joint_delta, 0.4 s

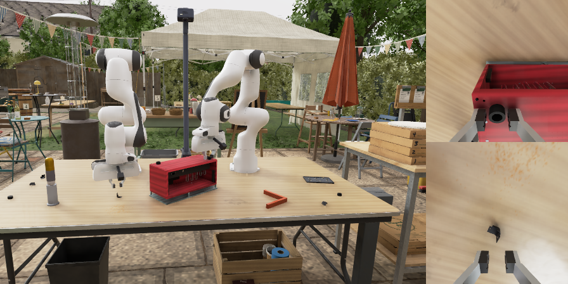R joints 9 11 -4 158 6 11 -21, 443 -334 820, 0 1 -100, 35 -94 0, 21. L joints 33 -7 8 155 2 32 76, 367 96 929, 0 0 -100, 59 -81 0, 28. Camera 1767 -82 1281, -97 14 -19, 13 99 2

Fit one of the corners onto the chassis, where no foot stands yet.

R550503457505532494687496
